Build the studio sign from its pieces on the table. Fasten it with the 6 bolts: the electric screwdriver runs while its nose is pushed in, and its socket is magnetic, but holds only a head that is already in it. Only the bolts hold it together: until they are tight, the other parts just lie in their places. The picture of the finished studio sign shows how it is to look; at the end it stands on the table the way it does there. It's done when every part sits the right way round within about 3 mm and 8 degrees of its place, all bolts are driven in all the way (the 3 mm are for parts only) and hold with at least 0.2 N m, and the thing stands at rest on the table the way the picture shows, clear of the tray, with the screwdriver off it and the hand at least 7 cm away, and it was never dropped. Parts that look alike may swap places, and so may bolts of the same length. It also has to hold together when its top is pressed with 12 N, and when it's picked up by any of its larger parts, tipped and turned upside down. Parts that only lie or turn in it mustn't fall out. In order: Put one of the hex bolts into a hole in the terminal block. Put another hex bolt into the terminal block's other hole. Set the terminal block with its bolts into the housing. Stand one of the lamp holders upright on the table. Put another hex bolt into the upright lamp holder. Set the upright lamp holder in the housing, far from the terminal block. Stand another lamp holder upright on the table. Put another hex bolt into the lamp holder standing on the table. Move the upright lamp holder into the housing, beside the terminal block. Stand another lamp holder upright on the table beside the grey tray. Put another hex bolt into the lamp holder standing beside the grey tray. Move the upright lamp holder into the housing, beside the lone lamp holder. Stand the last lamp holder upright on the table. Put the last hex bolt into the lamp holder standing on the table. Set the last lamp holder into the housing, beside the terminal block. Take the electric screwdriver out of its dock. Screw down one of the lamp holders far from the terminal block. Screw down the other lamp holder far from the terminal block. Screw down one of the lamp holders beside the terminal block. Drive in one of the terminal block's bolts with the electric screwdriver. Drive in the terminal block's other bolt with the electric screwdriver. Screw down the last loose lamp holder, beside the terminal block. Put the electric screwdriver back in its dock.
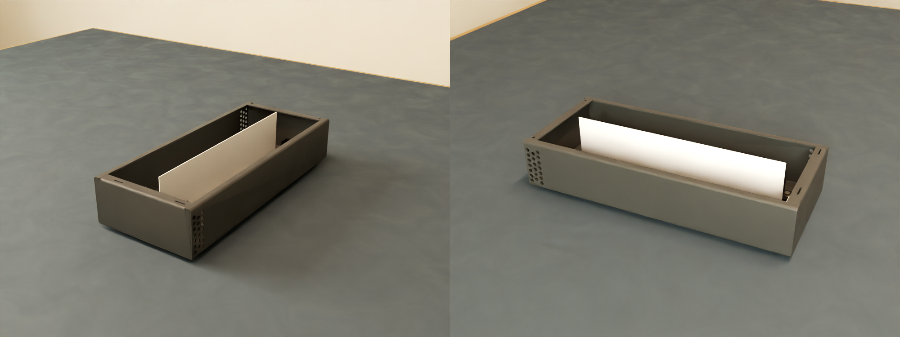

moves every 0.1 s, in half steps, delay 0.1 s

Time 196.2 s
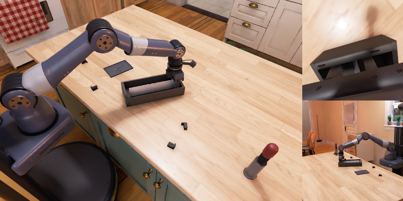C547 R531683448508600502529500404038e456591415

R501508498
R500498500
hold
hold
hold
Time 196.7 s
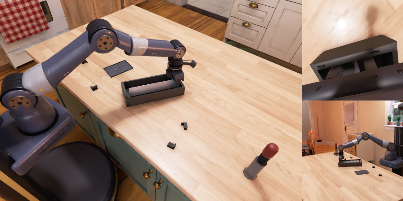C547 R531683448508600502529500404038e456591415

hold
hold
hold
R501500498500500500514
R501500498500500500505
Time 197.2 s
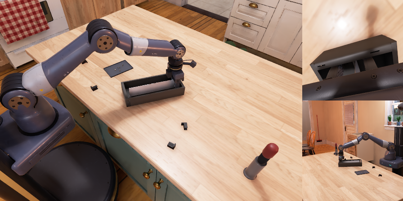C547 R531683448508600502529500404038e456591415

R499500497
hold
hold
hold
hold
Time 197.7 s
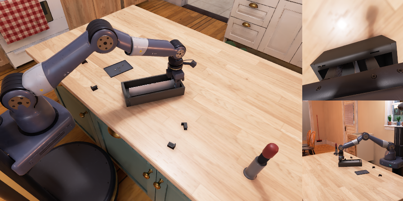C547 R532683448508600502529500404043e456591415

hold
hold
hold
hold
hold
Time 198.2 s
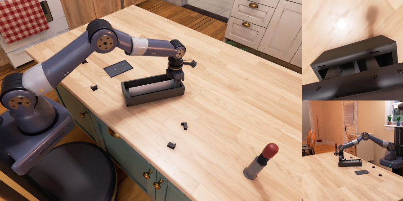C547 R532683448508600502529500404043e456591415

hold
hold
hold
hold
hold
